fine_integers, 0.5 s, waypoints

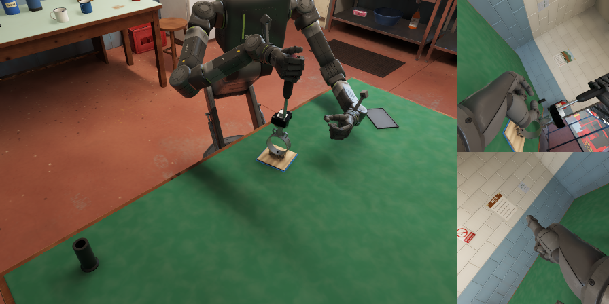R 621 -45 397, 58 81 1, 81 -58 5, 0, tips 66 95 80, 22 38 66, 5 34 61, -11 34 62, -29 46 73. L 608 57 150, -10 -97 23, -99 10 1, 4, tips 18 -34 106, 18 -61 108, 6 -44 74, -10 -40 66, -21 -39 60. Base. Camera 1429 -578 835, -73 24 -64, 31 95 0
62090,-4534,39703,-16333,-8953,-16943,0,6607,9483,7978,2157,3759,6574,464,3412,6085,-1110,3376,6160,-2885,4598,7300,60791,5718,14973,9739,-10680,12198,368,1798,-3351,10599,1801,-6069,10799,628,-4368,7377,-985,-4012,6585,-2090,-3911,5967,0,0,0

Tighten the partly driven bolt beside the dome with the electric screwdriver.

62179,-4604,39191,-16339,-8890,-16931,0,6395,9551,7993,2258,3844,6156,564,3698,5658,-1118,3584,5875,-2890,4596,7180,60795,5685,14974,9737,-10676,12197,320,1805,-3388,10599,1794,-6068,10786,621,-4321,7362,-989,-4061,6553,-2072,-3913,5980,14,-6,-1
